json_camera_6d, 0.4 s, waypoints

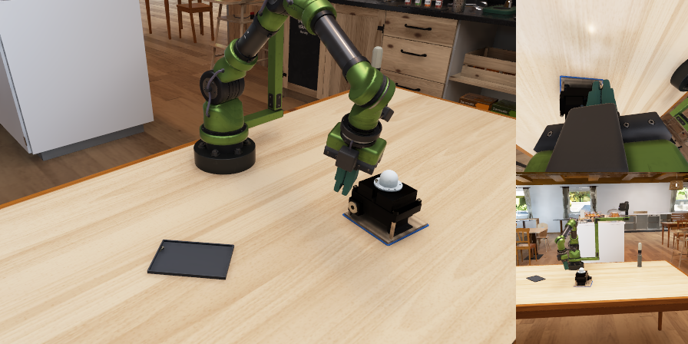R 167 26 849, -7 72 70, -85 -41 33, 6. Camera 553, 0 -88 -48
{"arm": {"position": [0.167, 0.026, 0.849], "rotation": [-0.522, 0.568, -0.636, -0.850, -0.407, 0.334], "gripper": 0.006}}

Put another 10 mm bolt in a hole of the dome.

{"arm": {"position": [0.242, 0.014, 0.860], "rotation": [-0.335, 0.741, -0.582, -0.936, -0.189, 0.298], "gripper": 0.004}}
